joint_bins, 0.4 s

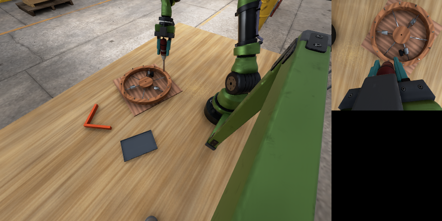R joints 43 33 40 88 -28 92 -147, 412 -39 168, -15 37 -92, 91 41 1, 39. Camera 23 444 534, 34 -44 -83, -79 -61 0

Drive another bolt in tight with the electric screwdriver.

128 128 128 128 128 128 128 80
